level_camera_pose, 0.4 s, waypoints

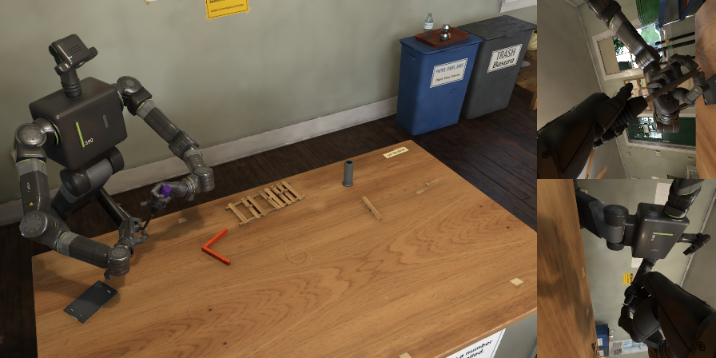R -491 1122 1246, 50 46 73, -62 -40 67, 0, tips 18 36 107, 19 55 108, 6 45 63, -10 43 56, -22 42 51. L -420 994 1181, -26 22 -94, 87 47 -13, 0, tips 65 -96 79, 21 -30 74, 5 -27 63, -11 -25 60, -29 -45 74. Base. Camera 2001, -3 59 80, 100 5 0
R377780562550546573438460567000t500500500i500500500m500500500r500500500l500500500 L395748545474522406587547487000t500500500i500500500m500500500r500500500l500500500 B500500500

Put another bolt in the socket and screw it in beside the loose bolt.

R377781562550546573438460567006t499497500i499506500m500499509r500497509l501498505 Lt500500501i500500497m500498499r500498498
